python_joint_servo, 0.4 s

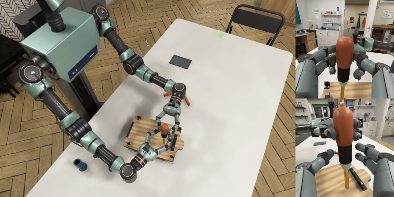R joints 43 10 48 96 -86 1, 667 -108 217, 19 98 -3, 98 -19 1, 44, tips 0 -31 146, 12 30 147, -12 30 147. L joints 45 -11 49 84 -74 3, 668 -97 260, 15 -99 4, -99 -15 0, 27, tips 0 22 144, 12 -22 146, -12 -22 146. Torso joints 671. Base. Camera 831 -444 1088, -32 46 -83, 86 51 -5
right.servo_j([0.744, 0.181, 0.842, 1.677, -1.499, 0.011])
right.gripper.move(0.044)
right.move_thumb(0.000, -0.031, 0.146)
right.move_index(0.012, 0.030, 0.147)
right.move_middle(-0.012, 0.030, 0.147)
left.servo_j([0.787, -0.188, 0.850, 1.462, -1.290, 0.060])
left.gripper.move(0.027)
left.move_thumb(0.000, 0.022, 0.144)
left.move_index(0.012, -0.022, 0.146)
left.move_middle(-0.012, -0.022, 0.146)
torso.move(0.671)
base.move(0.000, 0.000, 0.000)

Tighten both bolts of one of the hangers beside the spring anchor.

right.servo_j([0.743, 0.182, 0.844, 1.677, -1.499, 0.012])
left.servo_j([0.786, -0.188, 0.853, 1.462, -1.290, 0.061])
left.gripper.move(0.012)
left.move_thumb(0.000, -0.010, 0.129)
left.move_index(0.012, 0.004, 0.135)
left.move_middle(-0.012, 0.004, 0.135)
